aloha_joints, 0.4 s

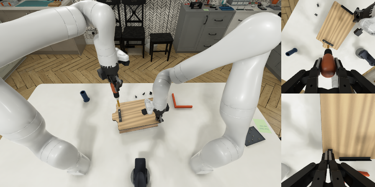R joints 18 24 -34 123 23 40 33, 297 -108 881, 1 -3 -100, 98 19 0, 1. L joints 21 6 -16 91 1 84 11, 342 123 1124, 0 0 -100, -75 -66 0, 34. Camera -84 -1 1581, 63 -1 -77, -1 -100 0
[0.374, 0.097, -0.284, 1.581, 0.025, 1.466, 0.195, 0.40, 0.318, 0.417, -0.591, 2.143, 0.397, 0.704, 0.579, 0.01]

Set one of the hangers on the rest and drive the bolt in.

[0.374, 0.097, -0.284, 1.578, 0.026, 1.469, 0.194, 0.00, 0.321, 0.420, -0.588, 2.146, 0.401, 0.697, 0.576, 0.00]
